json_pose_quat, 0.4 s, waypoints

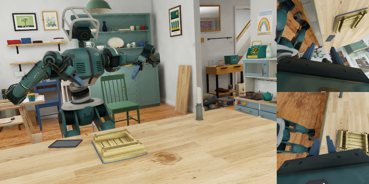R 376 -172 299, 0 70 -71, 99 8 8, 24. L 375 173 299, 0 -65 -76, 78 -48 41, 52. Base. Camera 1640 -682 447, -81 56 -16, 58 81 -8
{"right": {"position": [0.376, -0.172, 0.299], "rotation": [0.252, -0.615, -0.692, -0.284], "gripper": 0.024}, "left": {"position": [0.375, 0.173, 0.299], "rotation": [0.310, 0.847, 0.406, -0.148], "gripper": 0.052}, "base": [0.000, 0.000, 0.000]}

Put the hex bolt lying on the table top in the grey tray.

{"base": [-0.028, -0.068, 0.107]}
